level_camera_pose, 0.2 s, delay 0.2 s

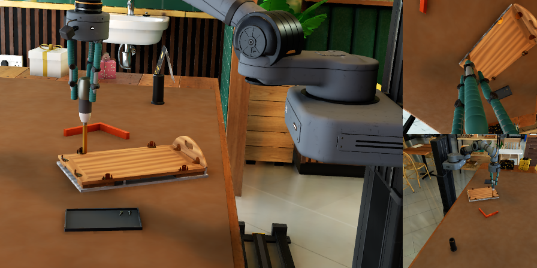R -262 352 1510, -3 100 2, 93 2 36, 37. Base. Camera 528, 2 28 96, 100 -6 0
R434588628497600502593502536037 B500500500

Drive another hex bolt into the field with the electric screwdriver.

R434587627498600501592502538020
